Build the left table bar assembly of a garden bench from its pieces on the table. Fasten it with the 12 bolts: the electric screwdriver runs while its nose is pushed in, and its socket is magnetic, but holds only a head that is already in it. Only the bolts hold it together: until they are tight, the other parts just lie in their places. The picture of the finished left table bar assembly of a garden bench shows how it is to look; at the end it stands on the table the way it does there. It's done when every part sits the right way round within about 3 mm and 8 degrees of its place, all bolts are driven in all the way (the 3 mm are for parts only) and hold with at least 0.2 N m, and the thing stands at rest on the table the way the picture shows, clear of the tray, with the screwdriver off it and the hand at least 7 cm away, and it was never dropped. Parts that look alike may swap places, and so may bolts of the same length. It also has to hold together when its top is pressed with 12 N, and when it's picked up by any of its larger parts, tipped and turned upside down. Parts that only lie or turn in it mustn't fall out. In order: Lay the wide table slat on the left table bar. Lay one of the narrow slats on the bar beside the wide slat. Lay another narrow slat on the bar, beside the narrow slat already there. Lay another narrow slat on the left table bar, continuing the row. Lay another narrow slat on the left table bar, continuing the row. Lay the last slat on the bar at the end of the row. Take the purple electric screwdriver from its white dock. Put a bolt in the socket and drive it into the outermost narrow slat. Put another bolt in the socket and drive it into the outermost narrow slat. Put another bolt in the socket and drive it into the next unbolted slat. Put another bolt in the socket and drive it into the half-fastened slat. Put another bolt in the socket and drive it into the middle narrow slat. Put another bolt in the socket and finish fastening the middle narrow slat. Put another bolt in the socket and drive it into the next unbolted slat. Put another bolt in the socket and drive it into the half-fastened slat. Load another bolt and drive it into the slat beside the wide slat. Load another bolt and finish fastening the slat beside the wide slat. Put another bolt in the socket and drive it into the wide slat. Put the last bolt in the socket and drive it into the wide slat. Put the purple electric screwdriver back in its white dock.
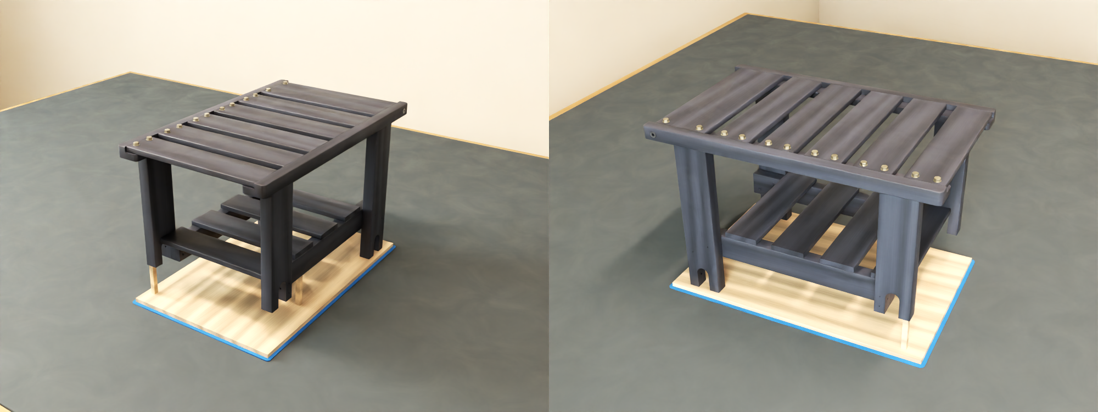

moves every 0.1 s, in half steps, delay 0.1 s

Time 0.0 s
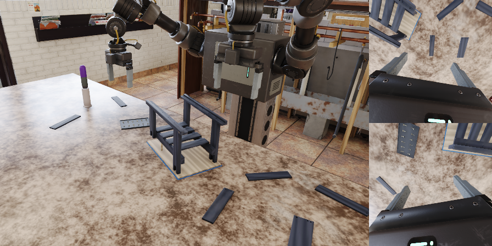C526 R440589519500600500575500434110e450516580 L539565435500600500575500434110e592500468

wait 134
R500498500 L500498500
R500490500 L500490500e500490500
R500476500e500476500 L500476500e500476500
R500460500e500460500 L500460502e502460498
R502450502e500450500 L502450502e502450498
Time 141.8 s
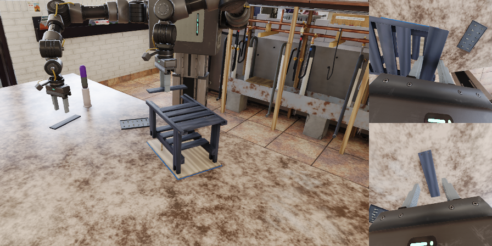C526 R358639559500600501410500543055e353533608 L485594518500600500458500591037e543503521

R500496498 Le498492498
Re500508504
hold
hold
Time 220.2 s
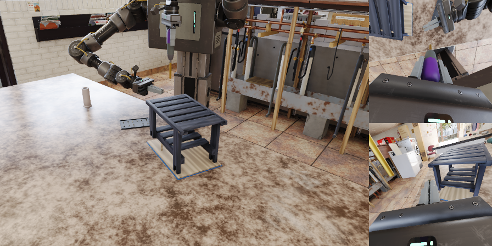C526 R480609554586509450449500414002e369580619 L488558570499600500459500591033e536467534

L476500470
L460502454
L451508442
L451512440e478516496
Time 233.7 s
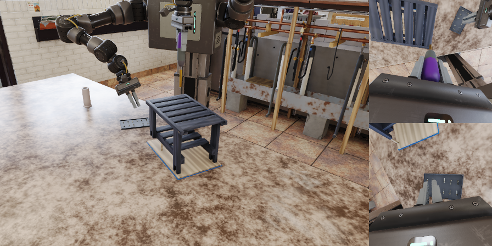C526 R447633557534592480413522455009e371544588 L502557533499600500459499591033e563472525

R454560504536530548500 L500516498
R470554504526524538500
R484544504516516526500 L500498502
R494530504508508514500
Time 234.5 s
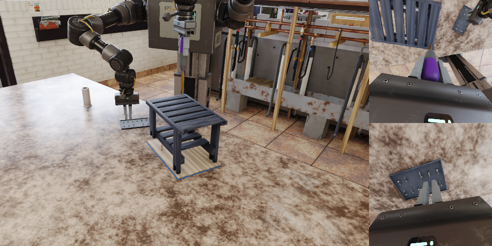C526 R438647558500600500402500478009e387547573 L503560532499600500459500591033e563473524

hold
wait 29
L502498506
L504500512
L506502516
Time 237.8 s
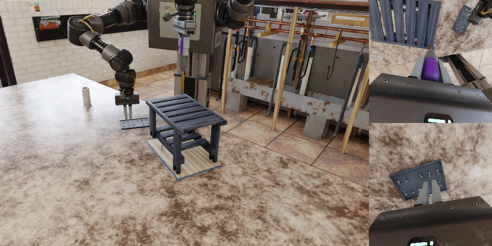C526 R438647558500600500402500478009e387547573 L503560533499600500459500591033e563473524

L506504516
L506506510
L502504504
L500502500
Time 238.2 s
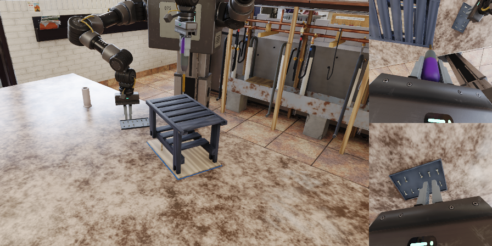C526 R438646558500600500402500478009e387547573 L504562535499600500459500591033e564474523

L500502502
L500502502
hold
L498500500
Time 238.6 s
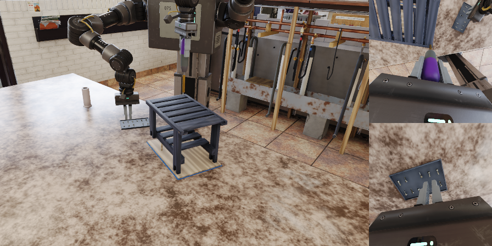C526 R438646558500600500402500478009e387547573 L504562535499600500459500591033e563474523

hold
L500502500
L500504500
L500506500
L500508500
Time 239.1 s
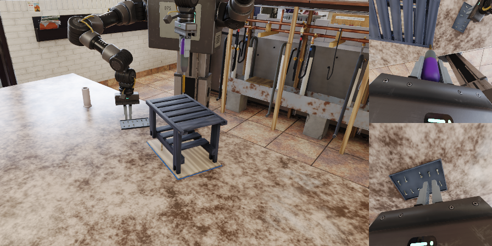C526 R438646558500600500402500478009e387547573 L504562535499600500459500591033e563474523

L500508500
L500510500
L500510500
hold
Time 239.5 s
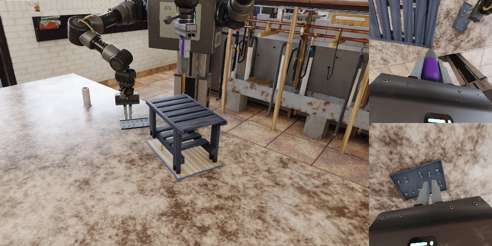C526 R438646558500600500402500478009e387547573 L504563535500600500459500591033e562475523

L498508500
hold
hold
hold
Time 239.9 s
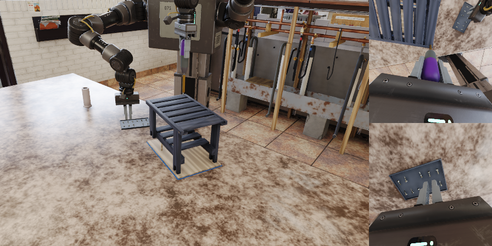C526 R438646558500600500402500478009e387547573 L504563535500600499459501591032e562475523

hold
hold
hold
hold
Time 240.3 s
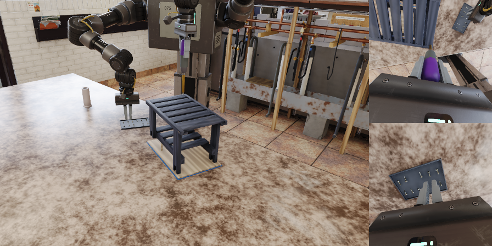C526 R438646558500600500402500478009e387547573 L504563535499600500459500591032e563475523

L500506502
L498506502
hold
L500506498
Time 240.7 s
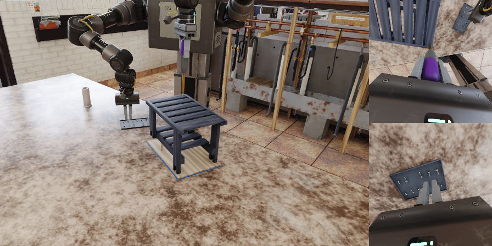C526 R438646558500600500402500478009e387547573 L503563535499600499459500591032e562475523

hold
L500506498
L504508500
hold
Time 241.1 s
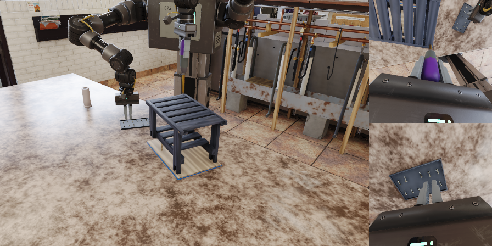C526 R438646558500600500402500478009e387547573 L504563535499600499459500591032e563475523

L504506502
hold
L500506502
L498506504
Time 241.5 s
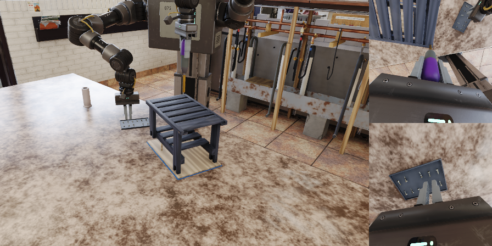C526 R438646558500600500402500478009e387547573 L504563535499600500459500591032e563475523

L496506502
hold
L498506500
L500506498
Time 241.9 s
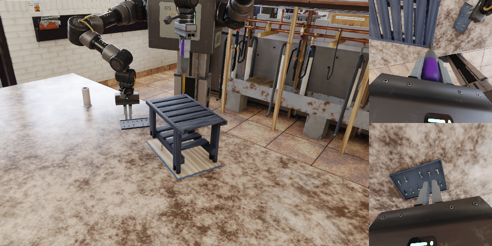C526 R438646558500600500402500478009e387547573 L504563535500600499459500591032e562475523

hold
hold
hold
hold
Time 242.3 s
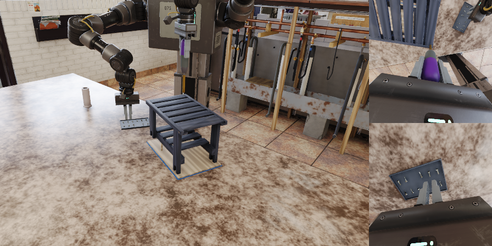C526 R438646558500600500402500478009e387547573 L504563535500600500459500591032e562475523

hold
hold
L500506500
L502498500
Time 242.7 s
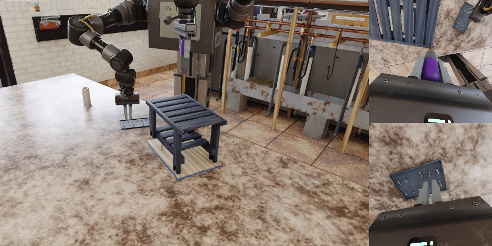C526 R438646558500600500402500478009e387547573 L504563535500600499459500591032e562475523

L502492498
L500492500
L498494502
L498494502
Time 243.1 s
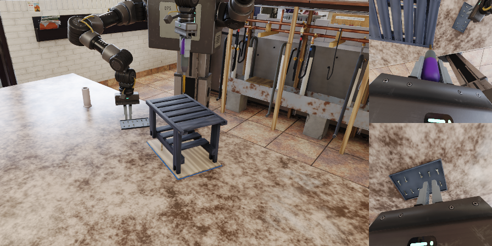C526 R438647558500600500402500478009e387547573 L504562535499600500459500591032e563474523

L498494500
L496490490e498492506
L494488480
L494488482
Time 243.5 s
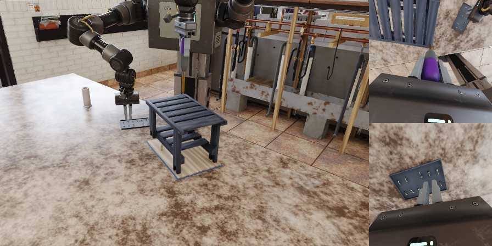C526 R438646558500600500402500478009e387546573 L503561534499600500459500591032e563473524

L498492492
hold
hold
hold
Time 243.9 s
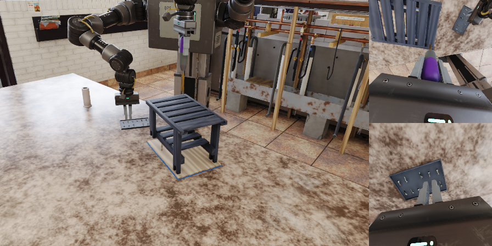C526 R438646558500600500402500478009e387546573 L503560532499600500459500591032e563473524

hold
hold
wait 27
L500498502
L504500512
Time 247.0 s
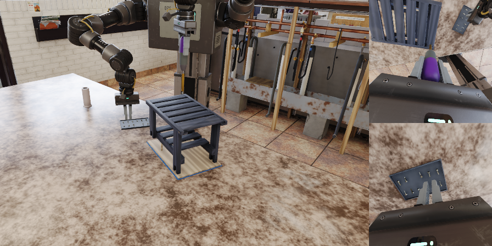C526 R438646558500600500402500478009e387547573 L503560532499600500459500591032e563473524

L508504522
L506504520
L502504510
L500504502
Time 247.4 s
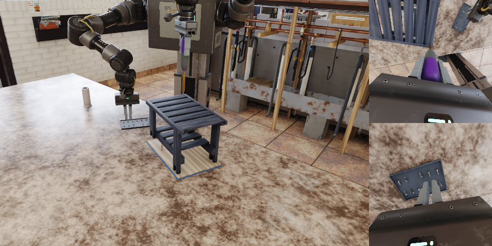C526 R438646558500600500402500478009e387547573 L504561535499600500459500591032e564473524

L500504500
L500504500
L500502500
L500502502
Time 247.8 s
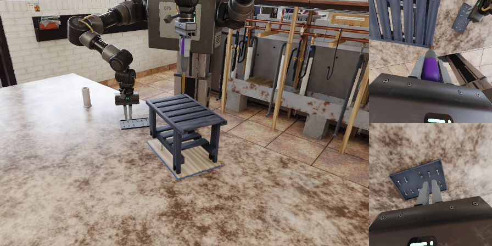C526 R438647558500600500402500478009e387547573 L504562535499600500459500591032e563474523

hold
L500502502
hold
hold
L502504500
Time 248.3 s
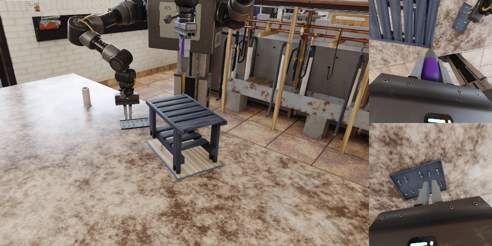C526 R438646558500600500402500478009e387547573 L504562535499600500459500591032e563474523

L500506500
L500508498
L500508498
L500510500
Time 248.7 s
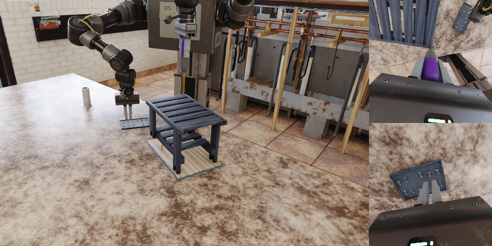C526 R438646558500600500402500478009e387547573 L504563535499600500459500591032e563475523

L500510500
L500510500
hold
hold
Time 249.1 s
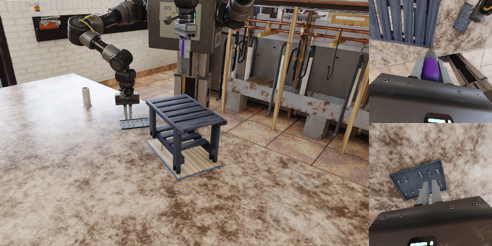C526 R438646558500600500402500478009e387547573 L504563535500600499459500591032e562475523

hold
hold
hold
hold
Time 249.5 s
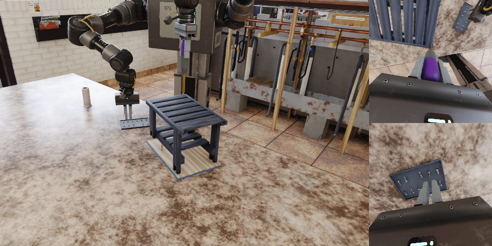C526 R438646558500600500402500478009e387547573 L504563535499600499459500591032e562475523

hold
hold
L498508500
L496508500
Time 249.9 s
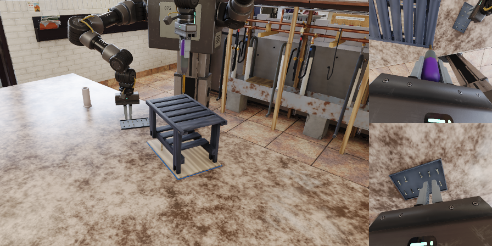C526 R438646558500600500402500478009e387547573 L504563535500600499459500591032e562475523

hold
L498508498
L500508498
L504508498
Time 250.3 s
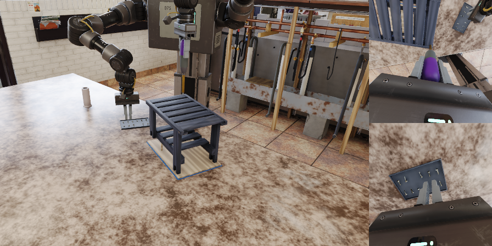C526 R438646558500600500402500478009e387547573 L503563535499600500459500591032e562475523

hold
L504508500
L504508502
L502508504
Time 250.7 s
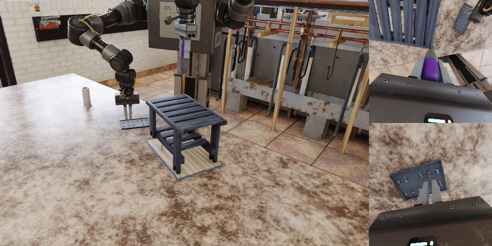C526 R438646558500600500402500478009e387547573 L504563535499600499459500591032e563475523

L500508504
hold
L498510500
hold
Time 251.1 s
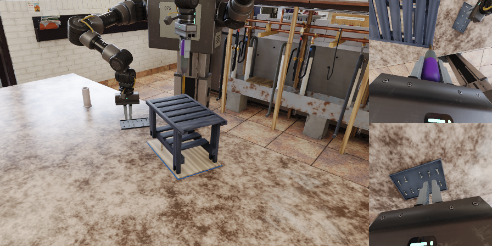C526 R438647558500600500402500478009e387547573 L504564535499600500459500591032e563476522

L500500498
hold
hold
hold
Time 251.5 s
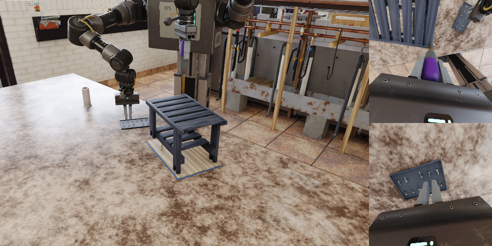C526 R438646558500600500402500478009e387546573 L504564535499600500459499591032e563476522

hold
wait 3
L502494500
L502486502
L500484502
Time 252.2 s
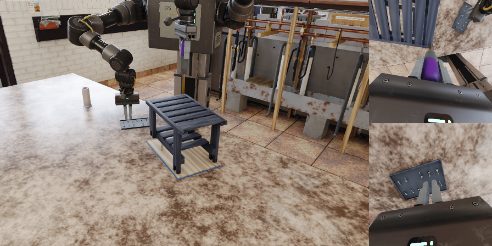C526 R438647558500600500402500478009e387547573 L504564535499600500459499591032e563476522

L500488500
hold
L500494498
hold
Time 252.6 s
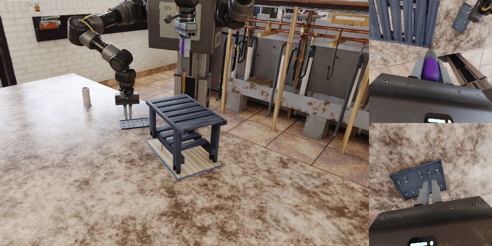C526 R438646558500600500402500478009e387546573 L504562535499600500459500591032e563474523

hold
hold
L500498502
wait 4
L498498498
hold
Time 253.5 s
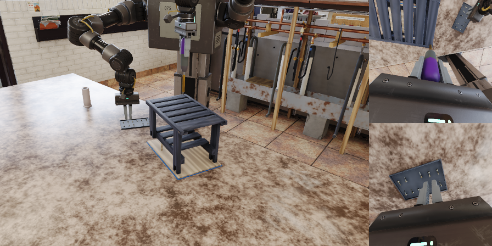C526 R438646558500600500402500478009e387546573 L504562535499600500459500591032e563474523

L498500498
hold
L500502500
hold
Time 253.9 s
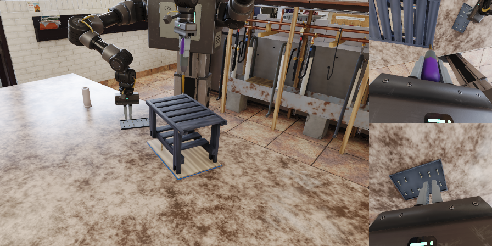C526 R438646558500600500402500478009e387546573 L503562534499600500459500591032e563475523

L500500500
L500502500
hold
L500504502
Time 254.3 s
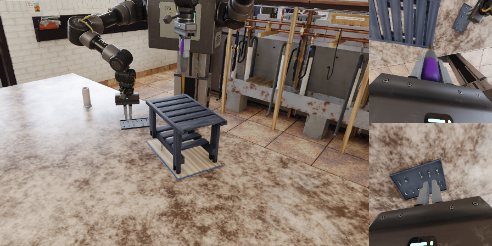C526 R438646558500600500402500478009e387546573 L503562534499600500459500591032e563475523

L500506502
L500508502
L500508500e496500500
L500510500
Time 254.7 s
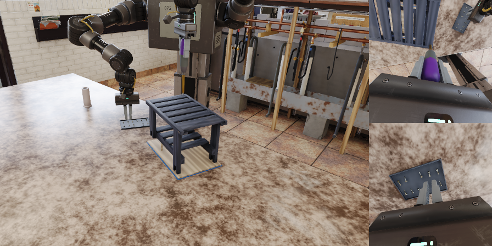C526 R438646558500600500402500478009e387546573 L503563535499600500459500591032e562475523

L500510498
hold
hold
hold
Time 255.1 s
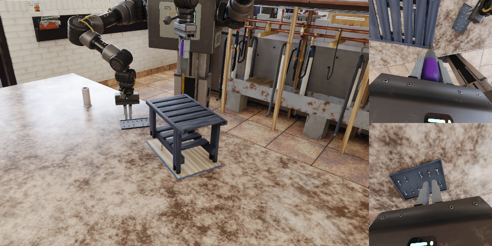C526 R438646558500600500402500478009e387546573 L503563535499600500459500591032e562475523

hold
hold
hold
hold
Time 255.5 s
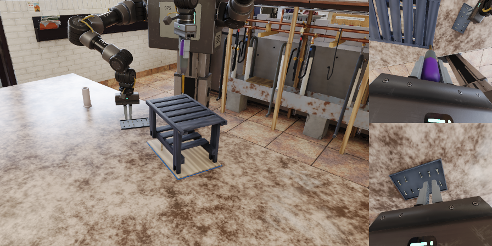C526 R438646558500600500402500478009e387546573 L503563535499600500459500591032e562475523

hold
hold
L504508498
hold
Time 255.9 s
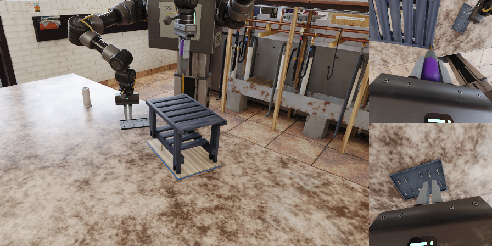C526 R438646558500600500402500478009e387546573 L503563534499600500459500591032e563475523

L504508500
hold
L500508502
hold
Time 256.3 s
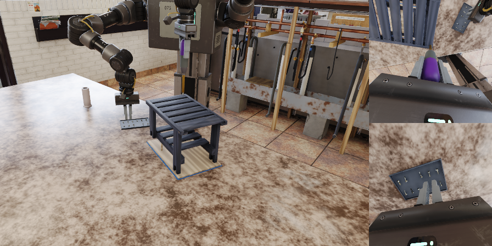C526 R438646558500600500402500478009e387546573 L504563535499600500459499591032e563475523

L496508500
hold
L498508498
hold
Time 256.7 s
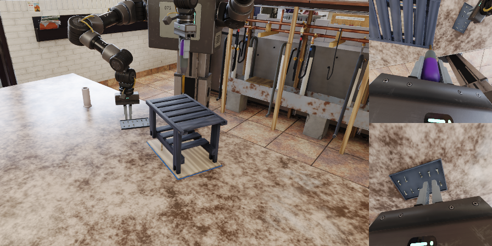C526 R438646558500600500402500478009e387546573 L503563535500600500459500591033e562475523

L500508496
hold
L504506498
hold
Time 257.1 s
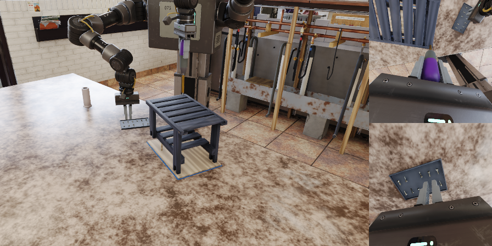C526 R438646558500600500402500478009e387546573 L503563534499600500459499591033e562475523

L504506500
L502508502
hold
hold
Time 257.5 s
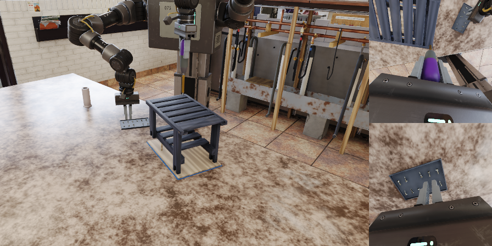C526 R438646558500600500402500478009e387546573 L503563535499600500459499591033e563475523

hold
hold
hold
hold
